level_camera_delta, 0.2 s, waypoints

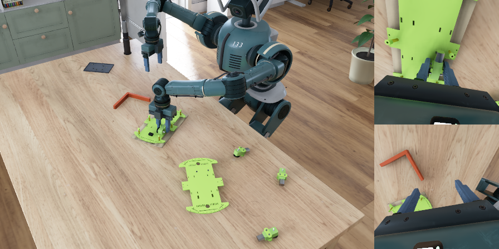R -163 852 1569, 0 100 0, 55 0 83, 88. L -105 987 1249, 0 100 0, 90 1 -44, 32. Base. Camera 1017, 0 61 79, 100 0 0

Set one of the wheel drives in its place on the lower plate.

R500500500 L501504501501500500468 B500500500
